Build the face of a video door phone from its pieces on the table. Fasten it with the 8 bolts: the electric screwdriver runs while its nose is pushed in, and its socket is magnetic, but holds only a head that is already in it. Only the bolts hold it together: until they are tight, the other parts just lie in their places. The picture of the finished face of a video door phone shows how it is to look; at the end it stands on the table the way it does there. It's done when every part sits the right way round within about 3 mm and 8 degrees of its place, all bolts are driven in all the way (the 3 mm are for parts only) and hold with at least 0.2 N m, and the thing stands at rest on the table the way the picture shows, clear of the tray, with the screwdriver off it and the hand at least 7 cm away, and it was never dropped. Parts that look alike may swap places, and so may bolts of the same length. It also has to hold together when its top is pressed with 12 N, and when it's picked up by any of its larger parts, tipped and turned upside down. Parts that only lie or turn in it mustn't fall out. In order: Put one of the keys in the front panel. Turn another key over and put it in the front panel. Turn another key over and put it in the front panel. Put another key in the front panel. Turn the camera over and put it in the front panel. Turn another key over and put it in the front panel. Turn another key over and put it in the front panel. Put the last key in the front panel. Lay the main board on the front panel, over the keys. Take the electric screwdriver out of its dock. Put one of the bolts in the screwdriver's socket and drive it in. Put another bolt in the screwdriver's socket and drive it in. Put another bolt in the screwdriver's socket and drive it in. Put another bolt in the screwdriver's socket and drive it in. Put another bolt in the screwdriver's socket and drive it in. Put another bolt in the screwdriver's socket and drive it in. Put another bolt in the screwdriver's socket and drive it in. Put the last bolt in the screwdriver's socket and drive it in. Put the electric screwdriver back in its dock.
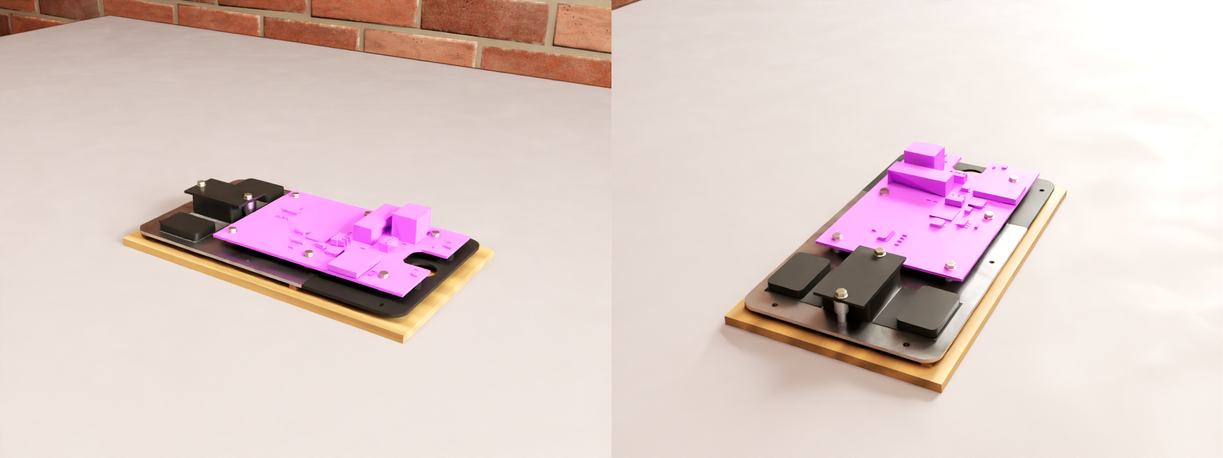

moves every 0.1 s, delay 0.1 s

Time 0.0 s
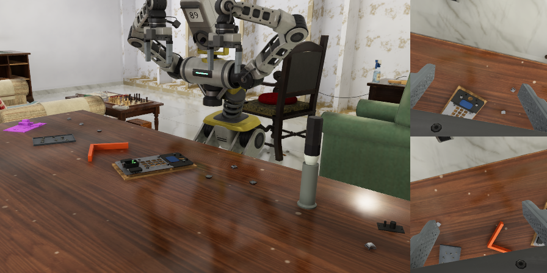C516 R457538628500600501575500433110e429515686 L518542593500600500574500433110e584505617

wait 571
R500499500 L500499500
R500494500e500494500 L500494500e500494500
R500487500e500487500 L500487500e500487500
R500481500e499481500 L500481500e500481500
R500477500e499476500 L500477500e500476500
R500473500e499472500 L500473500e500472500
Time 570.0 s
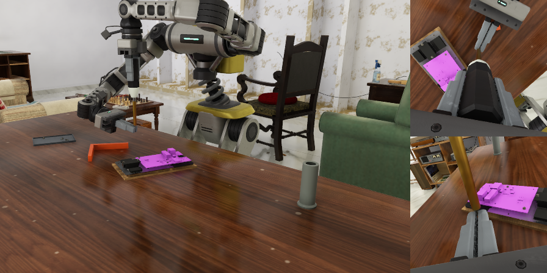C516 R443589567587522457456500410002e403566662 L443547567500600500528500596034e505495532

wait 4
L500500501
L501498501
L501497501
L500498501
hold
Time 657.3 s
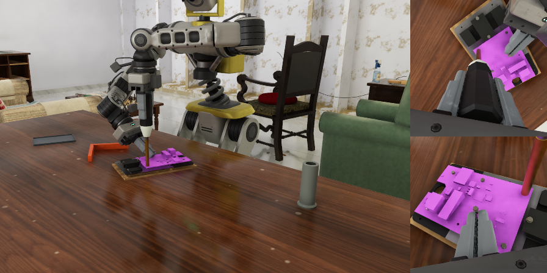C516 R461603541569563465455500411002e417567632 L459567523500600500532500595034e531508521

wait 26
L500503499
L500501499
L500497500
L501492500
R498500501 L500485503
R496497503 L498475507
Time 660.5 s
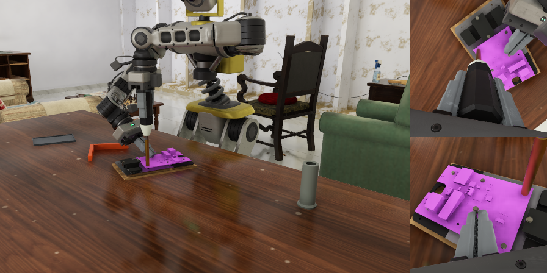C516 R461603541569563465455500411002e417567632 L459564524500600500532500595034e531506521

R492491507 L494471516
R489485512 L492469523
R485481519500499499500 L489468530
R481479526499499498500e484501525 L487470537
R476480532499500498500 L485473541
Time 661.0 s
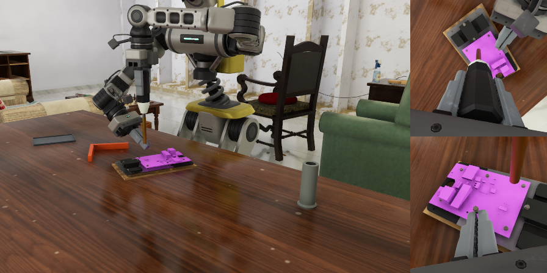C516 R454595549570563465456500410002e411566640 L454549537500600500532500595034e525499523

R474483536499500497500 L484477542e477483510
R476487534 L484483543
R481492530499499498500 L485489544
R488495522 L487494540
R492496515500500499500 L489496534
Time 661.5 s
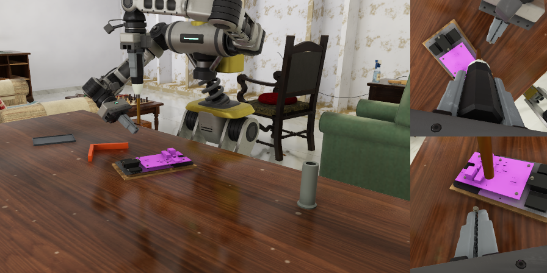C516 R443589566572560464456499410002e403565657 L447541559500600500533500595034e512492529

R496498508 L492498525
L495498516
L497498507
hold
L500499500
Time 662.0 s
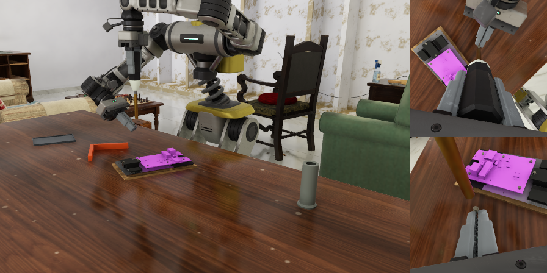C516 R442589568572560464456500410002e403565659 L444541567500600500532500595034e507491532

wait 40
L500500501500499500500
L499502501500496500500
L498505500500493500500
L497508500500490500500
L498509500500490500500
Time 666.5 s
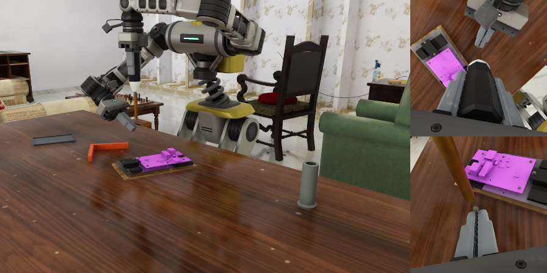C516 R442589568572560464456500410002e403565659 L444542567500600500527500596034e507492532

L498507500500493500500
L499504500
L500502500
L500501500500497500500
L500501500500489500500
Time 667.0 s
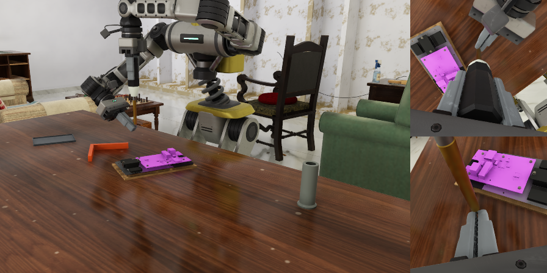C516 R442589568572560464456500410002e403565659 L443546567500600500517500598034e506493532

R500499500 L500501500500483500500
L500501501500482500500e501494502
L500500501500488500500
L501500501499504500500
L501500500500514500500
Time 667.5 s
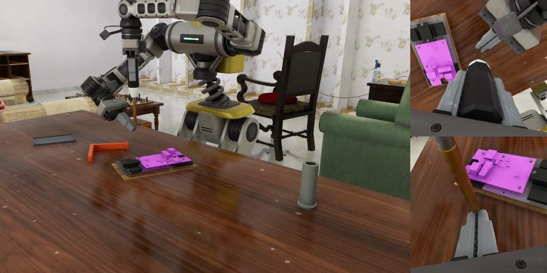C516 R442589568572560464456500410001e403565659 L443546567500600500494500600034e506491533

L501499500500511500500
hold
L500498500
hold
L500499500
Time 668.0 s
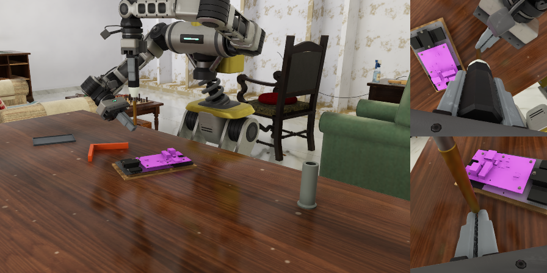C516 R442588568572560464456500410002e403565659 L443546567500600500507500600034e506492532

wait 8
L500500500
L500500500500505500500
L500501500500512500500
L500500500500506500500
L500500499500491500500
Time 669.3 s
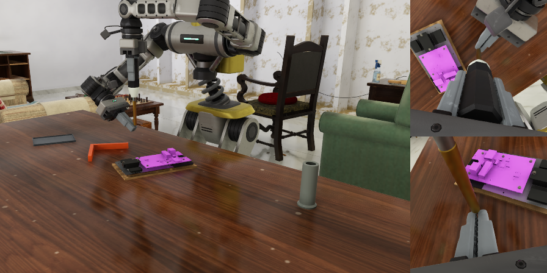C516 R442589568572560464455500410002e403565659 L443547567500600500516500599034e506493532

L500500499500486500500
L500499500
hold
hold
hold
